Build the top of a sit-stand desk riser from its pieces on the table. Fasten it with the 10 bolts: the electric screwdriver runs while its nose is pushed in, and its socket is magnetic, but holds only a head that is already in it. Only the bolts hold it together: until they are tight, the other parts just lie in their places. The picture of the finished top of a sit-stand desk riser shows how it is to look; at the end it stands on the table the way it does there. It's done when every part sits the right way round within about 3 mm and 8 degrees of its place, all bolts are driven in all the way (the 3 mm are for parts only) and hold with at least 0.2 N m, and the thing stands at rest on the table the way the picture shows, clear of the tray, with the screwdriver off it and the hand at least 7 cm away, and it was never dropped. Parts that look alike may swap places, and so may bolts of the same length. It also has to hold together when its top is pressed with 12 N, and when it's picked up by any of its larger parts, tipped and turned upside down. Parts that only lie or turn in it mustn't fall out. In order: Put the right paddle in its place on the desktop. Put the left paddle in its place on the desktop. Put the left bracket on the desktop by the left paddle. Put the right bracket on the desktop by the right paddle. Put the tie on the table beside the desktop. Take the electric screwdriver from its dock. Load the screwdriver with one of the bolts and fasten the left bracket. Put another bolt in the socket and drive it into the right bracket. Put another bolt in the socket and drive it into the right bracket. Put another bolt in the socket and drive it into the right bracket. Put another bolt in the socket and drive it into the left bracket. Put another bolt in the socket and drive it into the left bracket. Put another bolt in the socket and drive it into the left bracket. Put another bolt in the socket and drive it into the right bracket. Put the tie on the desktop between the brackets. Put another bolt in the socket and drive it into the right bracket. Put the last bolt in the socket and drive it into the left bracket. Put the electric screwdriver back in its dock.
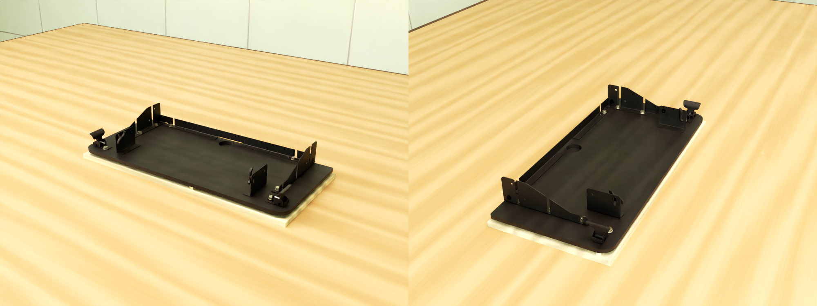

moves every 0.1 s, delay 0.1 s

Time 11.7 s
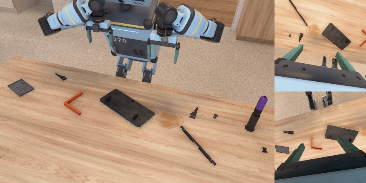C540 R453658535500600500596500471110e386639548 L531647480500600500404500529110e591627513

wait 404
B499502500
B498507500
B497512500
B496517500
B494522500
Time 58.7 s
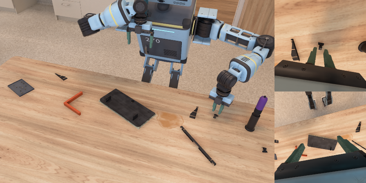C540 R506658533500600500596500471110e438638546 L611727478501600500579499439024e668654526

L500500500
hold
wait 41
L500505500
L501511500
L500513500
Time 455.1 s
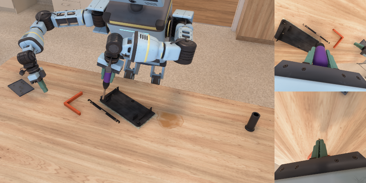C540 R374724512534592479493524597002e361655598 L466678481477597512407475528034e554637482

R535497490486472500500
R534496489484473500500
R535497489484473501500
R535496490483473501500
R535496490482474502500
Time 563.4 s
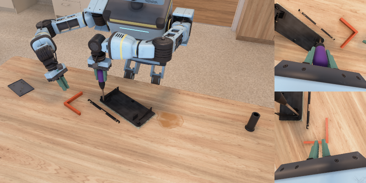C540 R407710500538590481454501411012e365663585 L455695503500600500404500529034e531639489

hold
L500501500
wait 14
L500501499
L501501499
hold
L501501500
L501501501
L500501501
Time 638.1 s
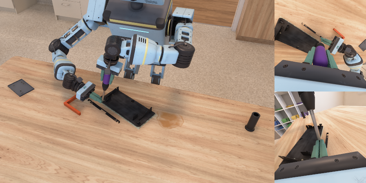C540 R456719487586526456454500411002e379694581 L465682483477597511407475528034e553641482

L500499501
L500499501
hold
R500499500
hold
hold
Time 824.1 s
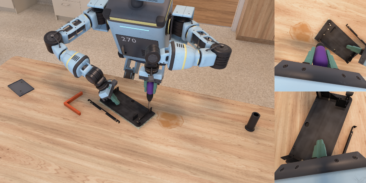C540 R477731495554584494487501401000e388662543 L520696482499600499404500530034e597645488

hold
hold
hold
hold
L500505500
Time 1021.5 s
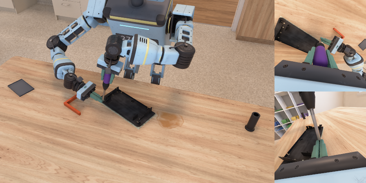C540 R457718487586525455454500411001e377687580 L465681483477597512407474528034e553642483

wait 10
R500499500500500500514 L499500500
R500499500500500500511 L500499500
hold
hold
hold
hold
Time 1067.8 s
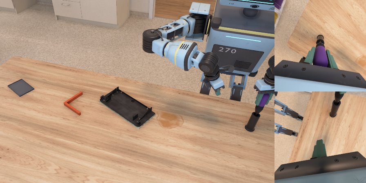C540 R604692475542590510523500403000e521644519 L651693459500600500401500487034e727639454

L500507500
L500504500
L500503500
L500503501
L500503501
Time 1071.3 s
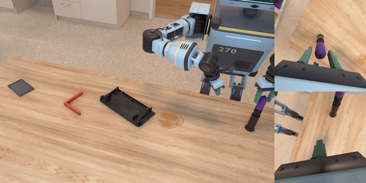C540 R604692475542590510523500403000e521644519 L651687459500600500401500487052e728638454

L500473499
L499480500
L499488501
hold
hold
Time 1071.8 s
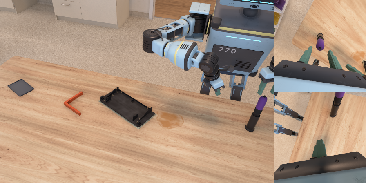C540 R604692475542590510523500403000e521644519 L651676459500600500401500487052e727632455

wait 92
R500500500500500500540
R500500500500500500540
R500500500500500500540
R500500500500500500534
hold
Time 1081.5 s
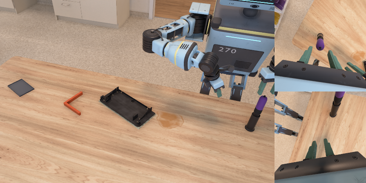C540 R604692475542590510523500403032e521644519 L651676459500600500401500487052e727632455

hold
hold
hold
hold
hold
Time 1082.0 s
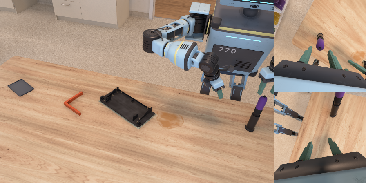C540 R604692475542590510523500403052e521644519 L651676459500600500401500487052e727632455

hold
hold
hold
hold
hold
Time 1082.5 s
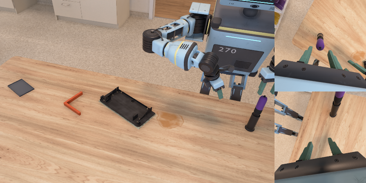C540 R604692475542590510523500403052e521644519 L651676459500600500401500487052e727632455

done
